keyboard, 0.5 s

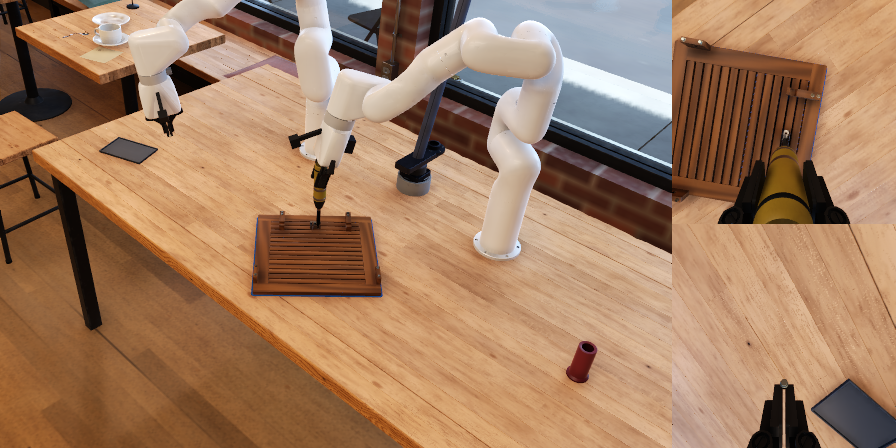R -426 993 1744, 16 99 2, -95 16 -28, 2. L 15 954 1471, -24 97 -6, -21 1 98, 33. Camera 1137, 3 60 80, 100 -6 0

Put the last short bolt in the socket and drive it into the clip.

R> d83 r5 s75 k11 q19 l2 x2 L> r13 x33
